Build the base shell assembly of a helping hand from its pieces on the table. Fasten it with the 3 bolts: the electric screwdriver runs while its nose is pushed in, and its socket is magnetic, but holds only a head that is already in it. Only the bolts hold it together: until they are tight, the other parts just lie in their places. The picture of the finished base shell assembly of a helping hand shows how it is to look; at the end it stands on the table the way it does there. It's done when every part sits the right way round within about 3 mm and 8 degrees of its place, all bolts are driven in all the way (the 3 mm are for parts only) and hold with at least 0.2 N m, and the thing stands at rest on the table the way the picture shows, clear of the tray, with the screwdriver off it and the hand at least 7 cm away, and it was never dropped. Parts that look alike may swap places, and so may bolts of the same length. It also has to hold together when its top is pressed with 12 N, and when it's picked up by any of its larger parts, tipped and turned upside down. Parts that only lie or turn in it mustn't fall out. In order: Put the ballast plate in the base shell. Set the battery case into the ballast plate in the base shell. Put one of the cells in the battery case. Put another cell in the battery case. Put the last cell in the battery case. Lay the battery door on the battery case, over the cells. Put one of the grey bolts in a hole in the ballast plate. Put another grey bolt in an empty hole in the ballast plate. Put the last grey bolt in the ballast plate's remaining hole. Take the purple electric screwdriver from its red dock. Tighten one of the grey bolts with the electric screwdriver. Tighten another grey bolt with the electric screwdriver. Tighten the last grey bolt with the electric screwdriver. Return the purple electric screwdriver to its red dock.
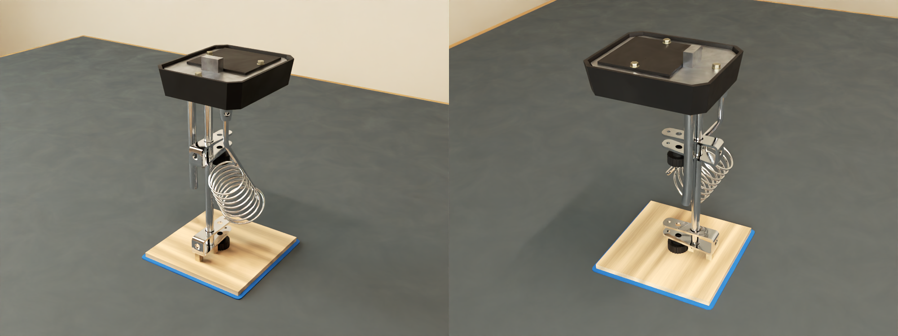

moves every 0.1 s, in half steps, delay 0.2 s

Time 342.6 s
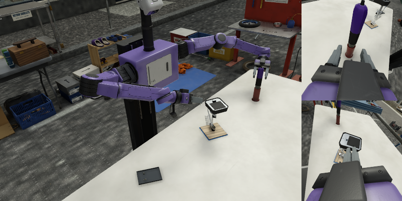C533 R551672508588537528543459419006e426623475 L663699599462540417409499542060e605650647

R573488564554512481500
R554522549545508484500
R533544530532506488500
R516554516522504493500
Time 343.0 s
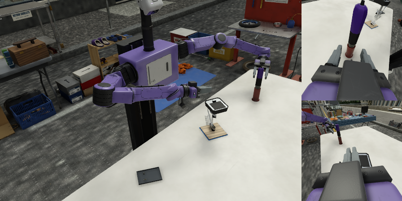C533 R565664519594517529531486406006e440633469 L663699599462540417409499542060e605650647

R505546506513504495500
R501530503507502497500
hold
R500506500
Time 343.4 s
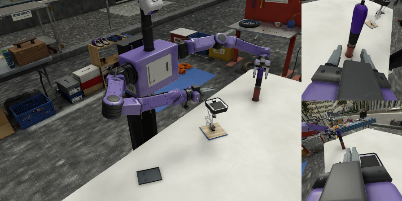C533 R569671523596508528528499404006e445648467 L663699599461540417409499542060e605650647

hold
hold
hold
hold
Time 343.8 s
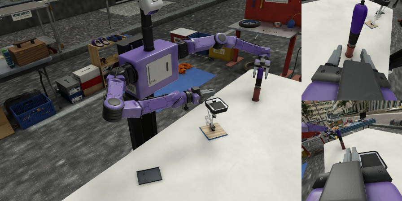C533 R569673523596507528528500404006e445650467 L663699599461540417409499542060e605650647

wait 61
R500500500502500501500
R501504498511500502500
R502508497517500504500
R502512497
R502514497
R501516498
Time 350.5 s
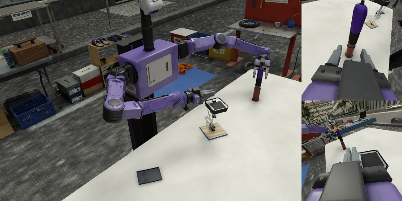C533 R569674523596507528528505404006e445651467 L663699599461540417409499542060e605650647

R501516498
R500516500
R500514500
R499512502
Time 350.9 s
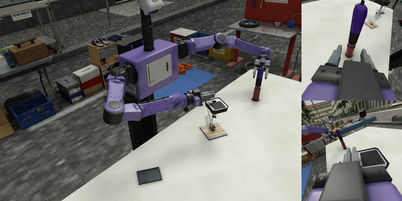C533 R570676523596507528528507404006e445654467 L663699599461540417409499542060e605650647

R499512502
R499510502
R500508500
R500508500
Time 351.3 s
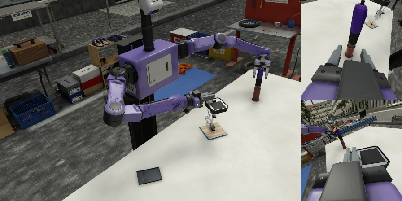C533 R570678523596507528528507404006e445656468 L663699599461540417409499542060e605650647

hold
R500506500
R500506500
hold
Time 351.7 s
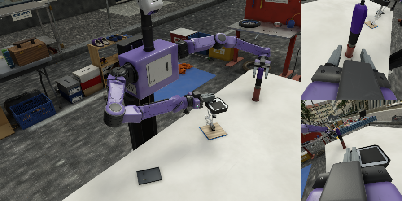C533 R570679523596507528528507404006e445657468 L663699599461540417409499542060e605650647

R499504502
R499504502
R501506503
R500500500500500500500
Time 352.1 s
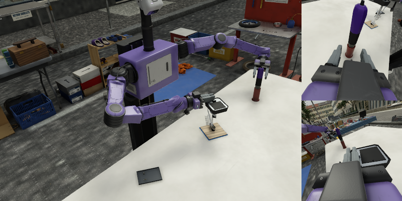C533 R570680523596507528528507404006e445658468 L663699599461540417409499542060e605650647

hold
hold
R500500500
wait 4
R500502500502500501500
R498502499
hold
hold
hold
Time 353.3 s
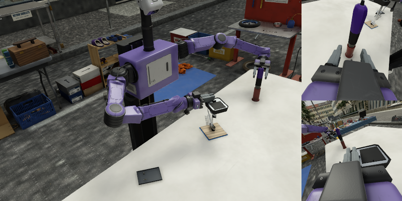C533 R570680523596507528528508404006e445658468 L663699599461540417409499542060e605650647

R500504500
hold
R499502502
hold
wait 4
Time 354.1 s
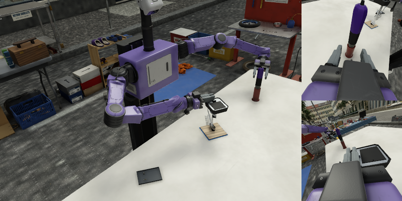C533 R570680523596507528527508404006e445658468 L663699599461540417409499542060e605650647

R498502499
hold
hold
R501500498
hold
R500500500
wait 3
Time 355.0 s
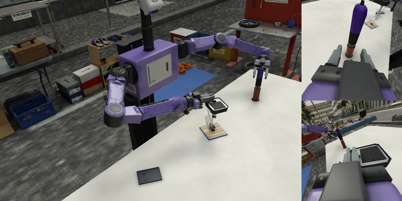C533 R570680523596507528528508404006e445658468 L663699599461540417409499542060e605650647

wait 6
R500502500
hold
R500504500
R498504499
hold
R500502500
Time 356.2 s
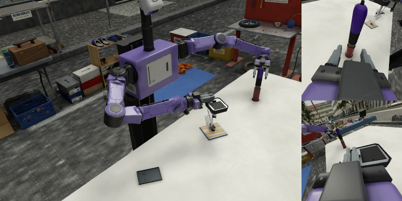C533 R570680523596507528528508404006e445658468 L663699599461540417409499542060e605650647

R500502500
R500504500
R500504500
R500504500
R500504500
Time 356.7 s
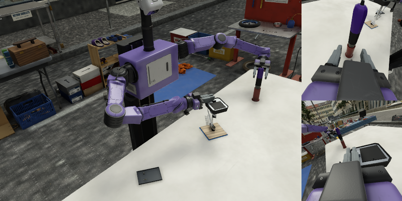C533 R570681523596507528527508404006e445659468 L663699599461540417409499542060e605650647

R500504500
hold
hold
hold
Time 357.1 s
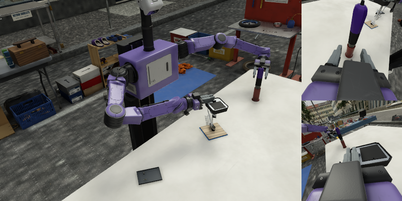C533 R570681523596507528528508404006e445660468 L663699599461540417409499542060e605650647

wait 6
R501502498499500502514
R501502498499500502505
hold
hold
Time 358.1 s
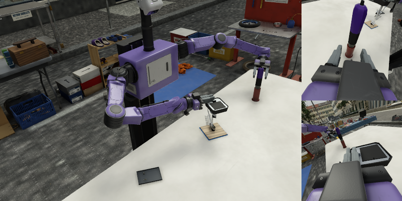C533 R569681524596507529528508404018e445660468 L663699599461540417409499542060e605650647

hold
hold
hold
hold
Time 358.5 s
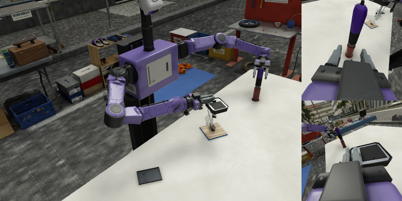C533 R570681523596507528528508404011e445659468 L663699599461540417409499542060e605650647

hold
hold
hold
hold
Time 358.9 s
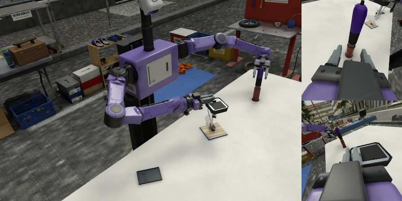C533 R570681523596507528528508404011e445659468 L663699599461540417409499542060e605650647

hold
hold
hold
hold
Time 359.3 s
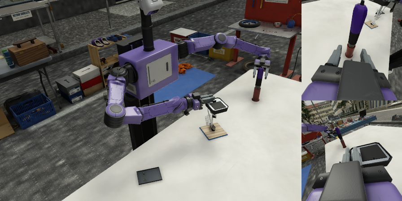C533 R570681523596507528528508404011e445659468 L663699599461540417409499542060e605650647

hold
hold
hold
hold
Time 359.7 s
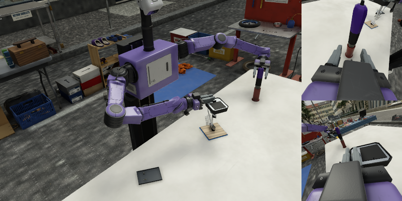C533 R570681523596507528528508404011e445659468 L663699599461540417409499542060e605650647

hold
hold
hold
hold
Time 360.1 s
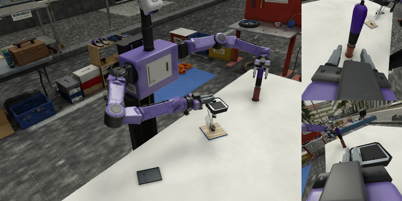C533 R570681523596507528528508404011e445659468 L663699599461540417409499542060e605650647

hold
hold
hold
hold
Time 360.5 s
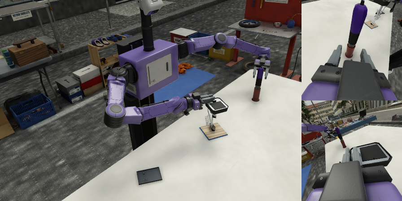C533 R570681523596507528528508404011e445659468 L663699599461540417409499542060e605650647

hold
hold
hold
hold
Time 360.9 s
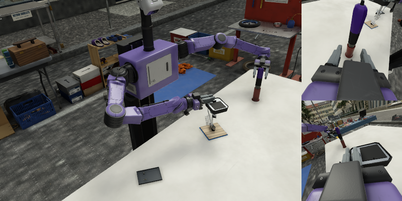C533 R570681523596507528528508404011e445659468 L663699599461540417409499542060e605650647

hold
hold
hold
hold
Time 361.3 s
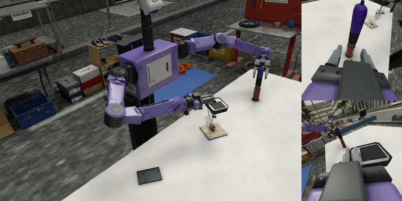C533 R570681523596507528528508404011e445659468 L663699599461540417409499542060e605650647

hold
hold
hold
hold
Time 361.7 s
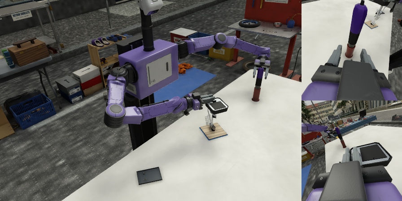C533 R570681523596507528528508404011e445659468 L663699599461540417409499542060e605650647

hold
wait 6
R499496497
R493476495
R488450492499500502500
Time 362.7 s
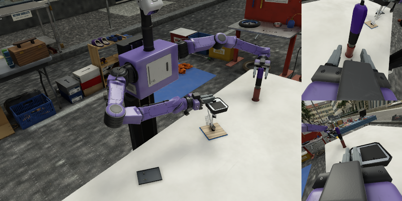C533 R570681523596507528528508404011e445659468 L663699599461540417409499542060e605650647

R482420490497500508500
R471410485495500514500
R450434463493502522500
R429470437493502529500
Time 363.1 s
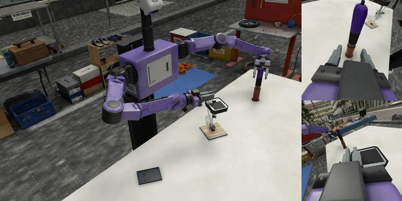C533 R568674522595509528528508404011e444653467 L663699599461540417409499542060e605650647

R412512416492502533500
R403540405491500538500
R397558403489500541500
R395566402488500543500
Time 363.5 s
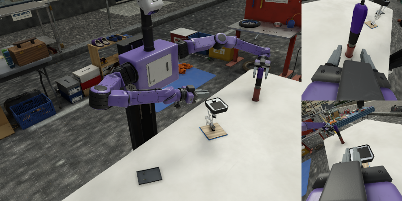C533 R558670513593524527526507404011e433634470 L663699599461540417409499542060e605650647

R394570404487502547500
R393574401486502549500
R392574400487502551500
R393576398486502553500
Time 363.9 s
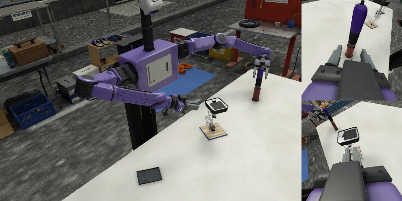C533 R542679499586545525524507403011e419623477 L663699599461540417409499542060e605650647

R393576398484502555500e513420545
R392576400484502555500
R391572401483502554500
R389570400484502552500
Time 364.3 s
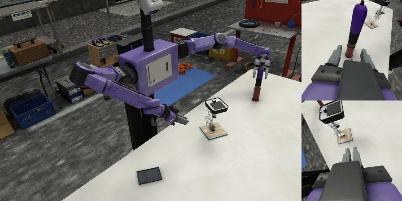C533 R526691484571567520522506403011e416612484 L663699599461540417409499542060e605650647

R387570399484502552500
R387570396484502552500
R387570396485500550500
R390566399486500549500
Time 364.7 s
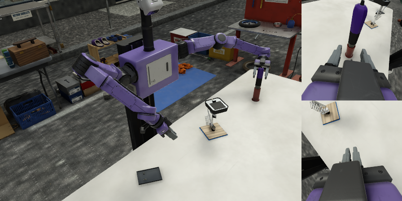C533 R510701469552585513520504402011e420604488 L663699599461540417409499542060e605650647

R392564400487500544500
R395562402486500541500
R401562408488500535500
R409560416490500532500
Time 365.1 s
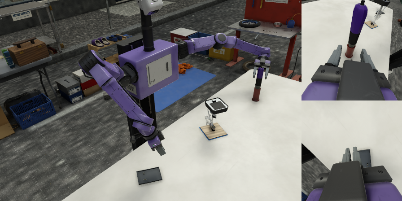C533 R494711454530595507519501402011e428601487 L663699599461540417409499542060e605650647

R422554430492500526500
R436548442494500520500
R453546458495500514500
R470540473
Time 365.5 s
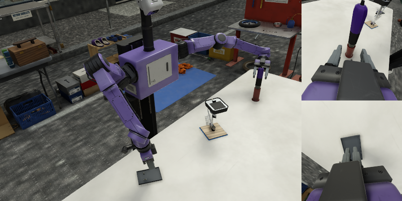C533 R481719441515599503519500402011e434604484 L663699599461540417409499542060e605650647

R486530485
hold
hold
hold
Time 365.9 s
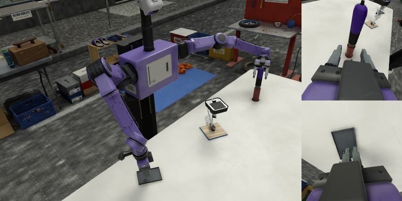C533 R476725437511599502519500402011e436608480 L663699599461540417409499542060e605650647

hold
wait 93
R499504502500502500500
R501508503500504500500
R499512502
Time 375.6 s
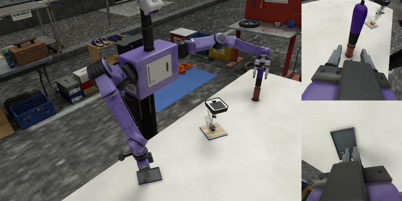C533 R476726437511599501519499402011e437608480 L663699599461540417409499542060e605650647

R499514502499504502500
R500514500499504502500
R500516500500504500500
R502514501500504500500
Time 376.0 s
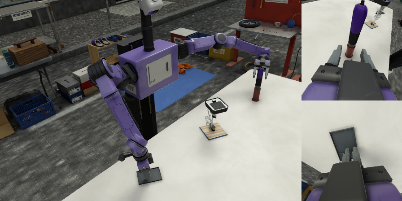C533 R476727437510599501517499401011e437609480 L663699599461540417409499542060e605650647

R500514500498504499500
R501514503498504499500
R501514503500504500500
R502514501
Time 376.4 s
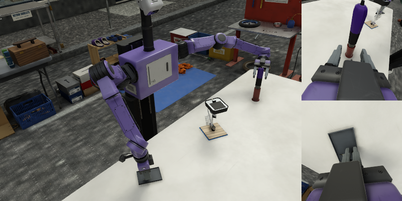C533 R476730437510599500515499401011e439610479 L663699599461540417409499542060e605650647

R503512499500502500500
R501512498
R500510500
R500510500
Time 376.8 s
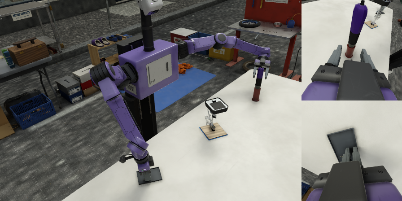C533 R476732437510599500513499401011e440611478 L663699599461540417409499542060e605650647

R502508501
R500506500
R500506500
R500504500
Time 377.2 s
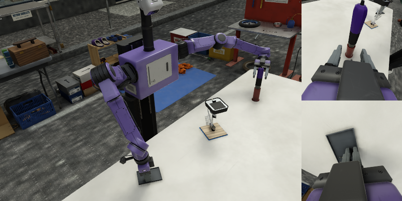C533 R476733438510599500513499401011e440612478 L663699599461540417409499542060e605650647

hold
R502506501
R500500500
hold
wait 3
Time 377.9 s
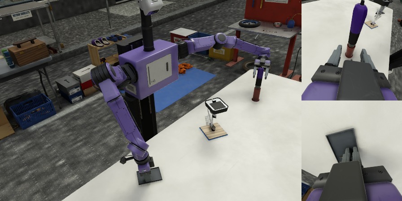C533 R476733438510599500513499401011e440612477 L663699599461540417409499542060e605650647

hold
hold
hold
R500500500500500500489
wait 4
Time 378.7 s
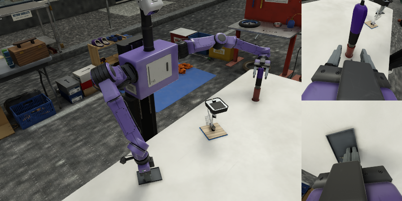C533 R476733438510599500513499401006e440612477 L663699599461540417409499542060e605650647

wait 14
R502494501
R506474502
R516454508501500498500
R536438525505496493500
R560430543511492488500
R581424562515488481500
